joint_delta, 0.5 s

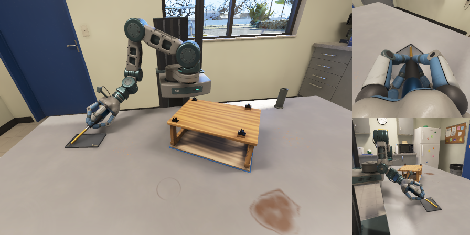R joints -14 120 58 117 -55 -28 68, 343 -446 61, 55 -70 -46, -76 -19 -62, 16, tips 0 -17 154, 17 0 155, 0 18 155, -17 0 155. Torso joints 571. Base. Camera 1024 -125 448, -86 10 -51, 14 99 -4

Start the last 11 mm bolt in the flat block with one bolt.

R508483502492507496512485t501518489i470499479m502467475r531499478 B500500500
